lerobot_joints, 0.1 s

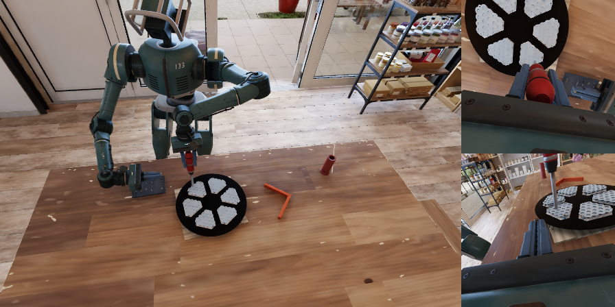R joints 38 20 -40 66 -60 79 -90, 472 -12 100, -24 96 -14, 97 24 0, 2. L joints 110 34 -108 105 -90 78 -95, 489 135 215, 25 7 -97, 26 -96 0, 30. Torso joints 363. Base. Camera 1100 282 983, -66 1 -75, -2 100 4
{"right_j1.pos": 37.8, "right_j2.pos": 20.3, "right_j3.pos": -40.1, "right_j4.pos": 66.2, "right_j5.pos": -60.5, "right_j6.pos": 79.3, "right_j7.pos": -90.4, "right_grip.pos": 1, "left_j1.pos": 110.3, "left_j2.pos": 33.8, "left_j3.pos": -108.3, "left_j4.pos": 104.9, "left_j5.pos": -90.4, "left_j6.pos": 78.0, "left_j7.pos": -94.7, "left_grip.pos": 27, "t1.pos": 363.2, "forward.pos": 0.0, "left.pos": 0.0, "turn_left.pos": 0.0}

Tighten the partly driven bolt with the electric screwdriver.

{"right_j1.pos": 37.9, "right_j2.pos": 20.5, "right_j3.pos": -40.1, "right_j4.pos": 66.7, "right_j5.pos": -60.5, "right_j6.pos": 79.2, "right_j7.pos": -90.0, "right_grip.pos": 0, "left_j1.pos": 112.6, "left_j2.pos": 37.6, "left_j3.pos": -109.7, "left_j4.pos": 110.2, "left_j5.pos": -90.2, "left_j6.pos": 77.5, "left_j7.pos": -94.4, "left_grip.pos": 0, "t1.pos": 361.0, "forward.pos": 0.0, "left.pos": -0.1, "turn_left.pos": 0.0}
